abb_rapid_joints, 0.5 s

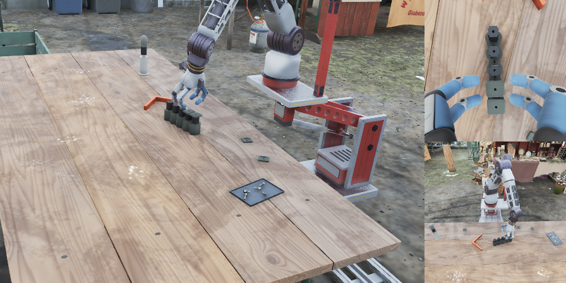R joints -21 36 107 -22 42 -157, 811 133 865, 5 -25 -97, -97 -25 1, 47, tips 18 -31 131, 18 31 131, -18 31 130, -18 -31 130. Torso joints 380. Base. Camera 1541 1689 1544, -43 -79 -44, -89 45 7
MoveAbsJ [-21.1,35.6,106.7,-21.9,42.0,-156.8], vmax, fine, tool0;
g_MoveTo 46.5;
Set_thumb [18.4,-31.4,130.8];
Set_index [18.4,31.1,130.7];
Set_middle [-18.4,31.3,130.5];
Set_ring [-18.4,-31.3,130.0];
Set_torso [380.0];
Set_base [0.0,0.0,0.0];

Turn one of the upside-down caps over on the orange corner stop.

MoveAbsJ [-22.1,35.1,107.4,-22.6,41.9,-154.7], vmax, fine, tool0;
g_MoveTo 46.4;
Set_thumb [18.4,-31.4,130.9];
Set_index [18.4,31.2,130.6];
Set_middle [-18.4,31.6,130.5];
Set_ring [-18.4,-31.7,129.8];
Set_base [0.0,-0.2,0.0];
